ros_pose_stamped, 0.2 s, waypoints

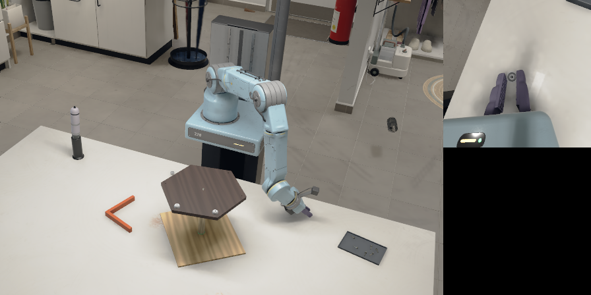R 348 472 15, -37 63 -68, 86 51 0, 18. Base. Camera 1853 623 1266, -79 -27 -56, -36 93 6
pose: {position: {x: 0.3481, y: 0.4719, z: 0.0150}, orientation: {x: -0.457, y: -0.796, z: -0.197, w: 0.345}}
gripper: {position: 0.0178}
base: {forward: 0.0000, left: 0.0000, turn_left: 0.000}

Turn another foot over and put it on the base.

pose: {position: {x: 0.3481, y: 0.4720, z: 0.0156}, orientation: {x: -0.457, y: -0.798, z: -0.197, w: 0.341}}
gripper: {position: 0.0140}
